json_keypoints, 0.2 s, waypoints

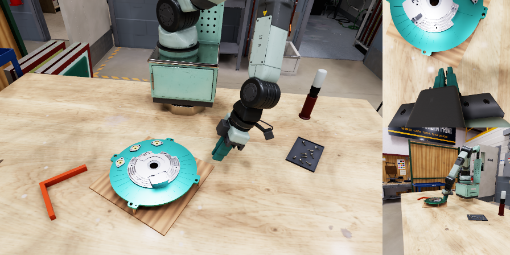R 396 147 90, 6 -37 -93, -98 -18 1, 8. Camera 916 107 600, -78 -6 -62, -11 99 3
{"arm": {"points": [388.7, 190.9, 201.6, 409.6, 149.2, 90.1, 381.9, 144.1, 90.4]}}

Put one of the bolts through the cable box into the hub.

{"arm": {"points": [417.1, 146.3, 208.1, 432.1, 102.2, 97.1, 412.3, 99.4, 97.3]}}
